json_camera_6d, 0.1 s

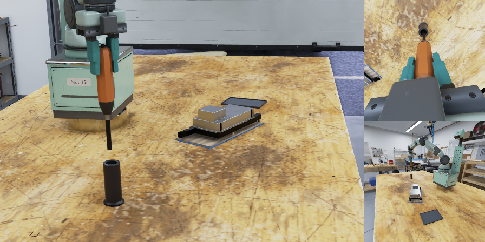R -167 -115 1223, 3 96 29, -83 18 -53, 32. Camera 570, -2 -95 -30
{"arm": {"position": [-0.167, -0.115, 1.223], "rotation": [0.557, 0.227, -0.799, -0.830, 0.183, -0.526], "gripper": 0.032}}

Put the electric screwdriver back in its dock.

{"arm": {"position": [-0.168, -0.114, 1.224], "rotation": [0.557, 0.227, -0.799, -0.830, 0.183, -0.526], "gripper": 0.000}}
